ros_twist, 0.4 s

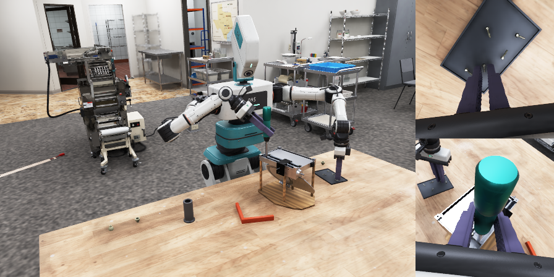R 459 -113 302, 55 54 -63, 70 -71 1, 30. L 523 255 15, 0 1 -100, -62 78 0, 11. Base. Camera 1533 -942 768, -85 41 -34, 45 89 -5

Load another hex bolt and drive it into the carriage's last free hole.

right_twist: {linear: {x: 0.000, y: 0.000, z: 0.000}, angular: {x: 0.00, y: 0.00, z: 0.00}}
right_gripper: {position: 0.000}
left_twist: {linear: {x: 0.002, y: 0.001, z: 0.041}, angular: {x: 0.00, y: 0.00, z: 0.00}}
left_gripper: {position: 0.011}
cmd_vel: {linear: {x: 0.000, y: 0.000}, angular: {z: 0.000}}
